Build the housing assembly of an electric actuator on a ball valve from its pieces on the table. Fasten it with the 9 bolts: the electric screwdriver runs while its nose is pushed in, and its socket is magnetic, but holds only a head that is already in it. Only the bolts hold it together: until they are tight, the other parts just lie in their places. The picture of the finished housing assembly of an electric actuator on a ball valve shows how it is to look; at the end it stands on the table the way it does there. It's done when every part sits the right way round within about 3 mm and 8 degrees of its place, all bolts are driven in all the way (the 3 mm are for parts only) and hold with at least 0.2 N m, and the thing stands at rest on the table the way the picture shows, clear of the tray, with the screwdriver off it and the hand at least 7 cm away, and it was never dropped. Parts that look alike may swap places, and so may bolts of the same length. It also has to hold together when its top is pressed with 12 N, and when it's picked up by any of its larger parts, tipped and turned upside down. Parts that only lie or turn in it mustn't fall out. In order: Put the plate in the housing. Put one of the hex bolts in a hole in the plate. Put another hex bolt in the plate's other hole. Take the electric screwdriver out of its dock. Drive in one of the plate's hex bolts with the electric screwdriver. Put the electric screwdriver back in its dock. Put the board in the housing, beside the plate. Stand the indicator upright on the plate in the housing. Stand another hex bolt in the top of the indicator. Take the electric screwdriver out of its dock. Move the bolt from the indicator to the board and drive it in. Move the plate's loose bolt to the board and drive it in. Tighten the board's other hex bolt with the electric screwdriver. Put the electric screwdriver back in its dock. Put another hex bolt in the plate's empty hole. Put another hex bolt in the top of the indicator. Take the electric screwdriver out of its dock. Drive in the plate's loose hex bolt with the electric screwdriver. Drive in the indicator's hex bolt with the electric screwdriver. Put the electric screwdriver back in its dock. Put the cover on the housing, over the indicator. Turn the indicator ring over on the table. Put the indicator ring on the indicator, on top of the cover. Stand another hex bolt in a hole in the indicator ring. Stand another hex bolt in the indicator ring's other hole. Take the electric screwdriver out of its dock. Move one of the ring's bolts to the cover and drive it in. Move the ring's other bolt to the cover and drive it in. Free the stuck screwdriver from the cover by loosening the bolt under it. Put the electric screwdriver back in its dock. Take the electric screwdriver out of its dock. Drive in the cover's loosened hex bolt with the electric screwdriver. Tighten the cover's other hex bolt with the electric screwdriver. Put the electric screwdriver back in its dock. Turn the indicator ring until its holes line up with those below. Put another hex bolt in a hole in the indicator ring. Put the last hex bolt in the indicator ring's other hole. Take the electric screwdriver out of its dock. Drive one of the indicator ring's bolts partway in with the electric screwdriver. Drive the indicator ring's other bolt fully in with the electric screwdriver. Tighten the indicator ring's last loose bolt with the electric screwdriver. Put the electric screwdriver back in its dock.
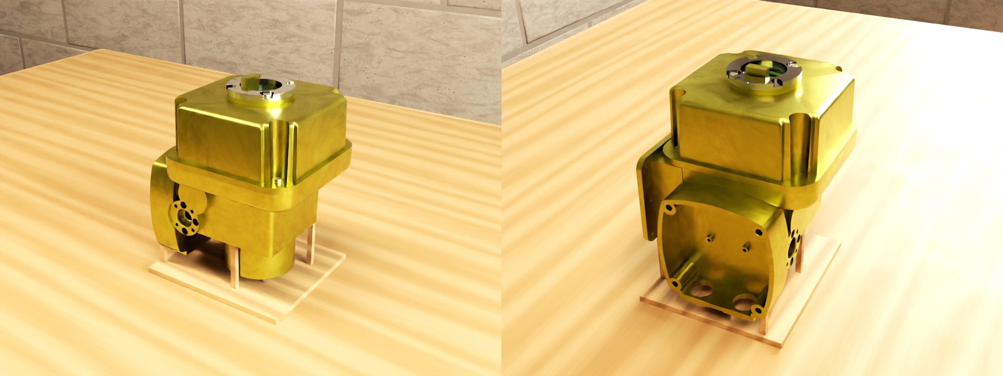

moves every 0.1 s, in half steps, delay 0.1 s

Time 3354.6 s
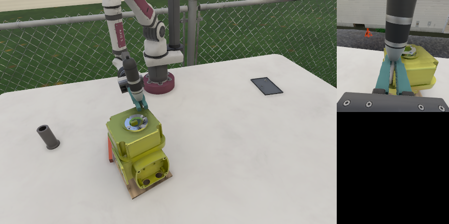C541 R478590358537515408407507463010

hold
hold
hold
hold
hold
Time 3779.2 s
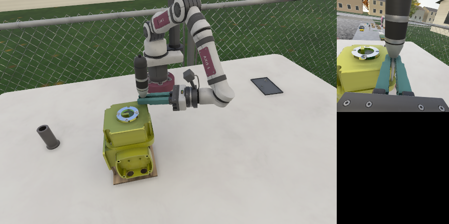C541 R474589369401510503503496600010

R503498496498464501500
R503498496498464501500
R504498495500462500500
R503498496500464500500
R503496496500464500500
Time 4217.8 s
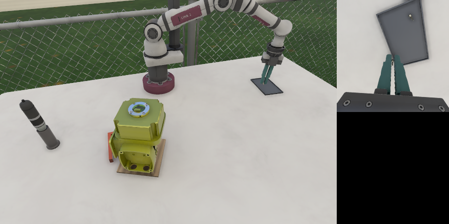C541 R612628446493599492597506478006

R432452425481460528500
R423454426482460535500
R420454427486460537500
R417454431489460538500
R415454432490458540500
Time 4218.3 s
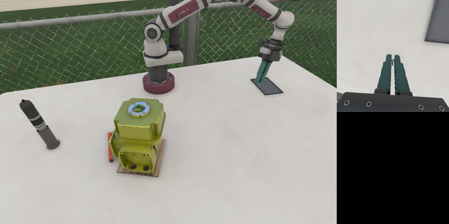C541 R593616427474593473594530512006

R414454433491460541500
R412456434494460544500
R412456434497462545500
R412458434501464547500
R413458436503464548500
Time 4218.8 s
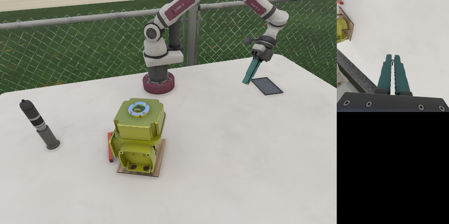C541 R571605409455579458568561541006

R409460438505464547500
R406460440508466548500
R405460442509468550500
R407460441511468551500
R407462441514470551500
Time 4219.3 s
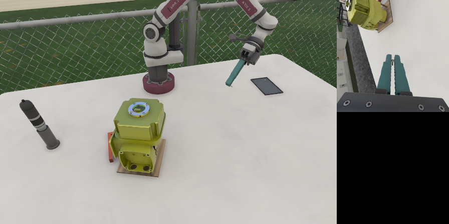C541 R547595393441561447523576561006

R407464441514470551500
R408466443517472552500
R407466446519472551500
R406468448519474551500
R407468450521474552500
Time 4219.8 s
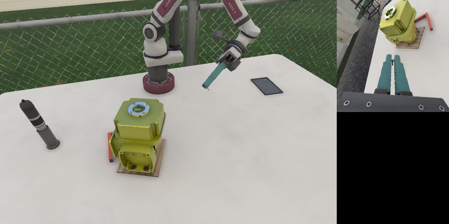C541 R523586379433542439474564573006

R405470451521476552500
R404472452523478551500
R404472457523478551500
R404474461525480550500
R404482466523482547500
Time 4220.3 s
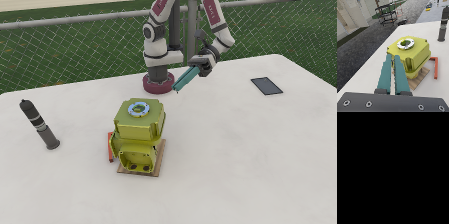C541 R497579366431525432438527573006

R407490471521484543500
R423504480518486533500
R442518490513490525500
R465526498508494514500
R483528502504498507500
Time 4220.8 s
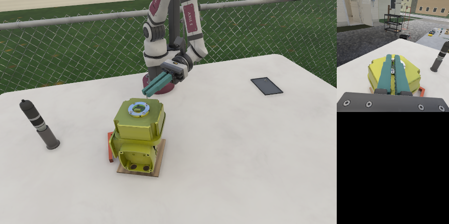C541 R479580362433516428426499568006

R494522501
R500514500
hold
hold
hold
hold
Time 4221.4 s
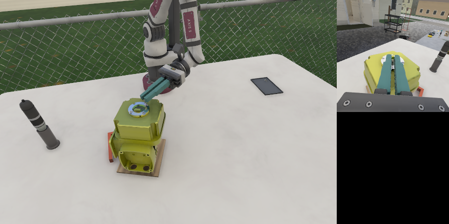C541 R479583362433516428426498568006

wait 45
R500502500498500496500
R503504501495500496500
R504506500494500494500
R504506498495500496500
R502506499
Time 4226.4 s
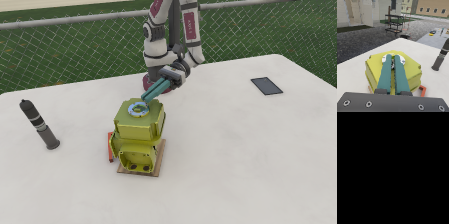C541 R480584362433516427427503568006

hold
R500502500
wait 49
R502502499
hold
hold
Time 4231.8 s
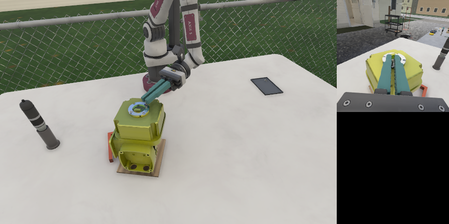C541 R480585362433516427427503568006

R500502500
hold
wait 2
R501502502
hold
hold
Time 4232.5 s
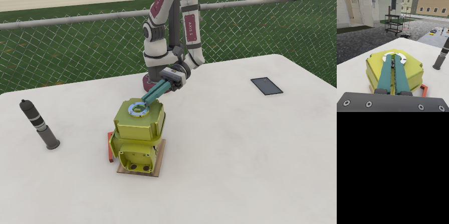C541 R480586362433516427426503568006

R500500500
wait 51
R498502501
R498502501497500499500
hold
R500502500
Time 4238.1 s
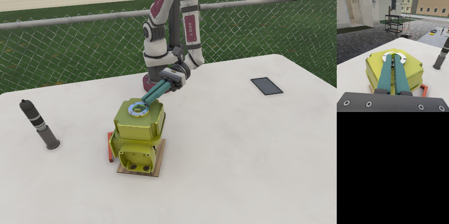C541 R480586362434515427426504568006

hold
hold
hold
R498502501
hold
hold
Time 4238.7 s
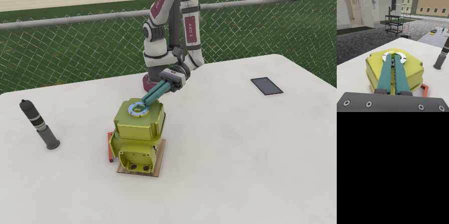C541 R480587362434515427426504568006

hold
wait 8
R502502499
hold
R500502500
hold
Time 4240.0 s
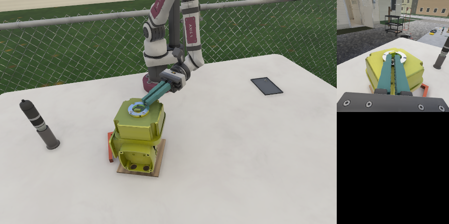C541 R480587362434515427426504568006

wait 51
R502500499
hold
hold
hold
hold
hold
hold
hold
hold
hold
hold
hold
hold
hold
hold
hold
hold
hold
hold
hold
hold
hold
hold
hold
hold
hold
hold
hold
hold
hold
hold
hold
hold
hold
hold
hold
hold
hold
hold
hold
hold
hold
hold
hold
hold
hold
hold
hold
hold
hold
R500500500500500500515
R500500500500500500504
hold
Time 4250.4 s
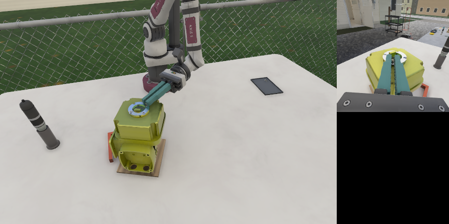C541 R480587362433515427427504568008

hold
hold
hold
hold
hold
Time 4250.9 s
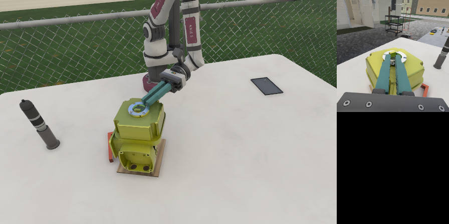C541 R480587362433515427427504568010

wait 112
R500496500
R501492502
R504486503
R507482505499502498505
R519484515496504493500
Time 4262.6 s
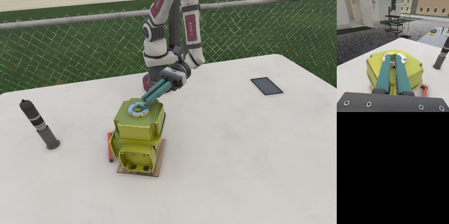C541 R481584362433516427427504568010

R535492527493506488500
R553504539487508480497
R567516548482512471500
R578524556482516467500
R583528562483516464500
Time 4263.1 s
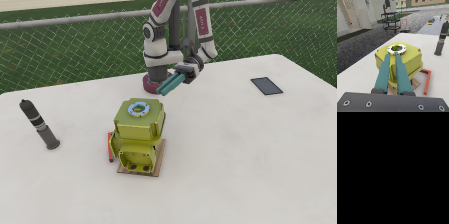C541 R495586373431521431436527572012

R586528563482516462500
R585530561483516459500
R586534563484518458500
R586534563485518460500
R590536565488518461500
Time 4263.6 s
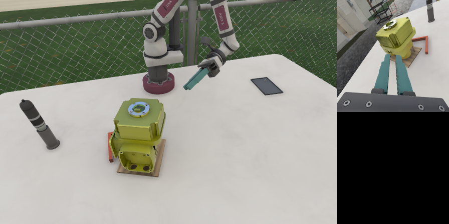C541 R518594390431534437461556573012

R593536566489516458500
R592534564491516457500
R589532563493518458500
R589532563496518459500
R591534562496518459500
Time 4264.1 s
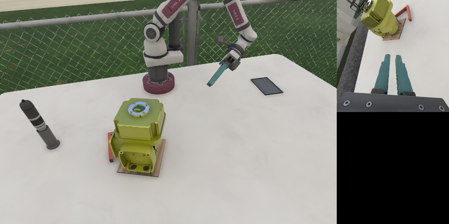C541 R541602407437553443495571571012

R592534564498518458500
R590534565500520459500
R590536565501518461500
R593538566503518460500
R593534566506518460500
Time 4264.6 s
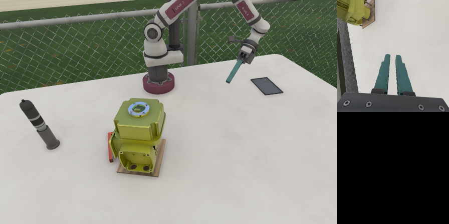C541 R565611424450572451531567567012

R594528565509520461500
R594528565511520462500
R593530568513518461500
R593532568514518463500
R594532569518518465500
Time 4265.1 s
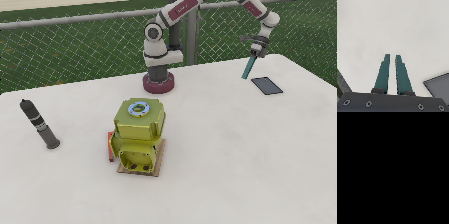C541 R589618442468588466561547564012

R594534569519518467500
R593532568521518468500
R594530569524518469500
R593528570525516471500
R587528569524514473500
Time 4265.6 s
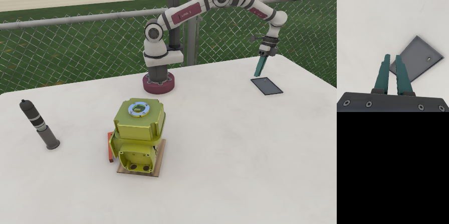C541 R612626460488598486579518559012

R578530560524514478500
R562532544518510483500
R543532529514506488500
R524526514
R511518503
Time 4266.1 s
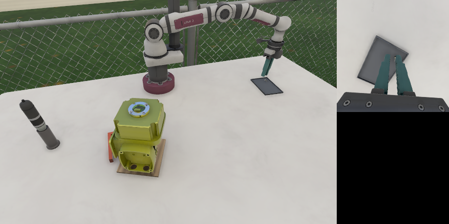C541 R625633470499600500584501554012

hold
R503502501501500497500
R502500499
R502500499
hold
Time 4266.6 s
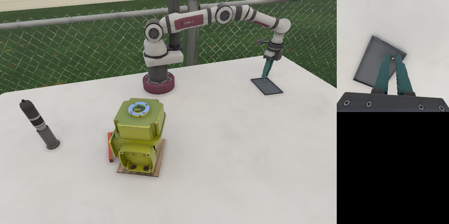C541 R626634470500600501584499554012

hold
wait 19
R500504500500502500500
R501510497
R501516497500504500500
R502520499
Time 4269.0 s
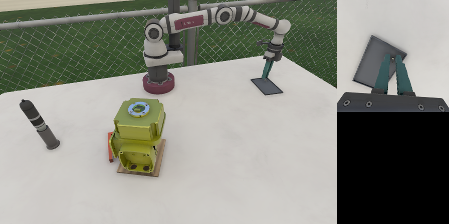C541 R626636470500600501585499552012

R502520499
R504516498
R501512497
hold
R499504498
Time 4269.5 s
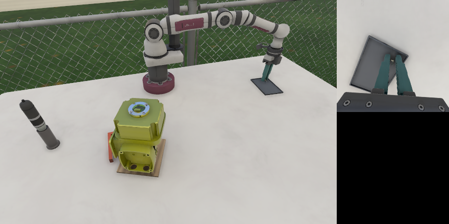C541 R627640470500600501586499552012

hold
R500504500500502500488
hold
hold
hold
hold
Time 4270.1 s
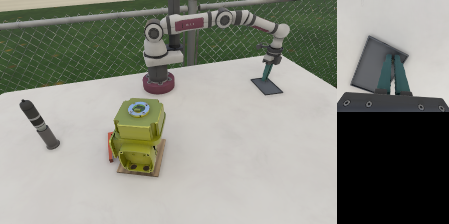C541 R627640470500600501586499551006

R500504500
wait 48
R500502500
R500498500
R497488499
R488476495501502502500
R474468489505508504500
R455462484507516508500
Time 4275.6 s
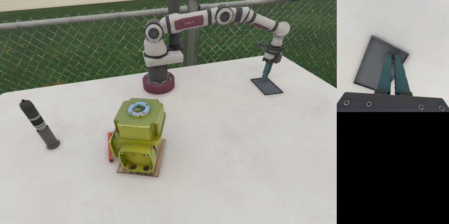C541 R624636469500600502587499549006

R436462478510522510500
R416462471513526511500
R404464466516528512500
R400464463517530514500
R400466463517532514500
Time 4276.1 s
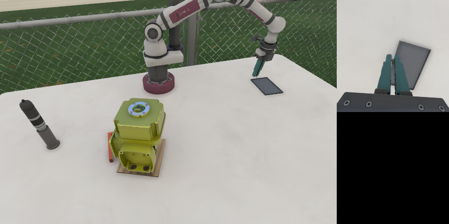C541 R604626461494599515596501527006

R400464463518532513500
R400464463519530510500
R403464459519530510500
R404464457521532509500
R406464460522532506500
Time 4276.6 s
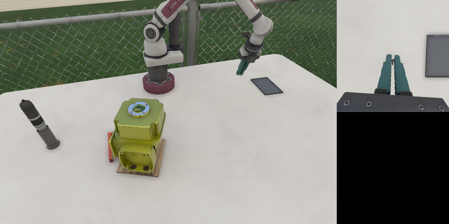C541 R579617450495594534600505499006

R407464459521532505500
R409464458520530503500
R409464454522530502500
R412466450521532500500
R413466449520532498500
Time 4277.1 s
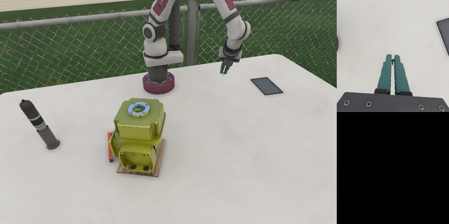C541 R555607438509586551595507471006

R415468448520532496500
R417468447520532496500
R419470446519532494500
R419470444519532492500
R420470441519532490500
